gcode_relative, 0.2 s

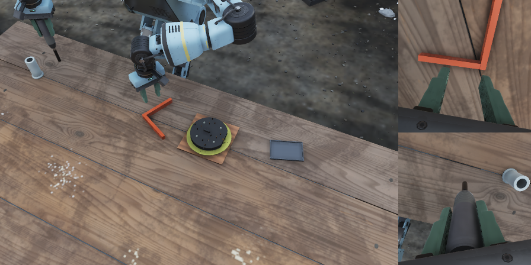R 465 -160 247, 0 0 -100, 48 -88 0, 31. L 471 259 112, 0 0 -100, 87 -50 0, 40. Base. Camera 1141 805 1068, -51 -27 -82, -44 90 -3

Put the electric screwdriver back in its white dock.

T1 G91 G1 X10.9 Y-46.8 Z3.8 A0.0 B0.0 C0.0 S0.5
